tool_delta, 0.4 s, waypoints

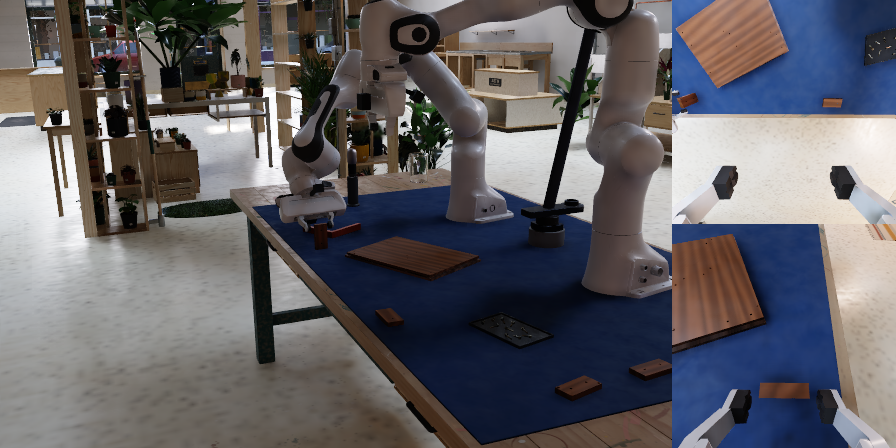R -68 542 1996, 29 64 -71, -92 0 -38, 56. L 98 217 1652, 0 100 1, 32 0 -95, 80. Camera 610, -1 26 97, 100 3 0

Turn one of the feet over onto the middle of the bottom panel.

R500500500500500500497
